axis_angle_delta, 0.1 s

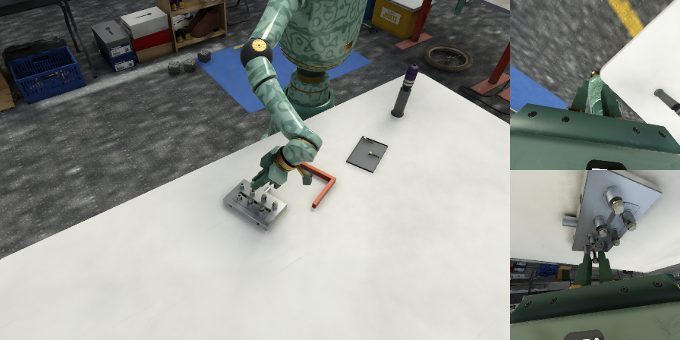R 291 -693 78, -49 -34 -80, 56 -83 1, 13. L 400 361 267, 0 0 -100, 30 -95 -1, 24. Base. Camera 758 -1227 911, -45 51 -74, 75 66 0

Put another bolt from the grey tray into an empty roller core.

right position: 0.0 -0.1 0.0; gripper: 0.0
left position: 0.0 0.0 0.0
